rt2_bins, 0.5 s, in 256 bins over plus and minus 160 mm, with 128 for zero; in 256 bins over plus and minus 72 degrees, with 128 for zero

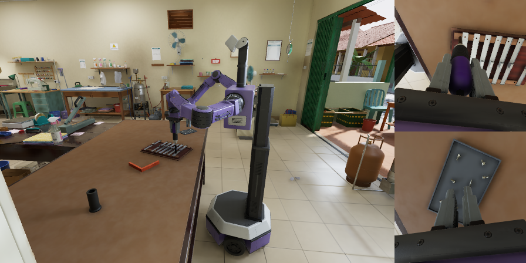R 522 -256 58, 0 34 -94, 100 0 0, 14. L 411 287 195, 1 0 -100, 97 -23 1, 30. Base. Camera -65 1325 581, 29 -90 -33, -95 -30 0

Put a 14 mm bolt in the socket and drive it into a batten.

0 128 128 128 128 128 128 217 128 127 124 128 128 128 255 128 128 128
